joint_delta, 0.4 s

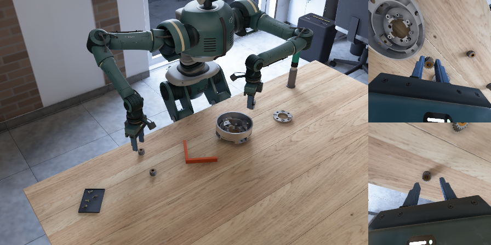R joints 47 110 -78 113 -88 58 -29, 245 -528 59, 0 0 -100, 55 -83 0, 50. L joints 86 15 -94 107 -95 87 -54, 361 -8 112, 0 1 -100, -55 83 1, 26. Torso joints 346. Base. Camera 1379 -1078 1130, -65 45 -61, 58 81 -2

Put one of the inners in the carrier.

R500500500500501500500500 L489325501348497499524491 B500500500
